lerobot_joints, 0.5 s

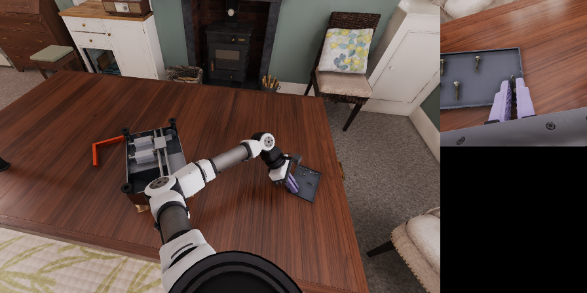R joints -47 60 92 94 78 73 60, 686 -182 20, -26 -65 -72, -96 24 14, 9. Torso joints 659. Base. Head 11 48. Camera 247 15 689, 66 13 -74, 19 -98 0
{"j1.pos": -47.3, "j2.pos": 60.3, "j3.pos": 92.4, "j4.pos": 93.7, "j5.pos": 78.3, "j6.pos": 72.6, "j7.pos": 60.3, "grip.pos": 9, "t1.pos": 659.0, "forward.pos": 0.0, "left.pos": 0.0, "turn_left.pos": 0.0, "pan.pos": 10.8, "tilt.pos": 48.1}

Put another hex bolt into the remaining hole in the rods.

{"j1.pos": -47.5, "j2.pos": 61.1, "j3.pos": 92.0, "j4.pos": 94.6, "j5.pos": 77.8, "j6.pos": 73.1, "j7.pos": 59.4, "grip.pos": 0, "t1.pos": 659.1, "forward.pos": 0.0, "left.pos": -0.1, "turn_left.pos": 0.0, "pan.pos": 10.8, "tilt.pos": 48.1}
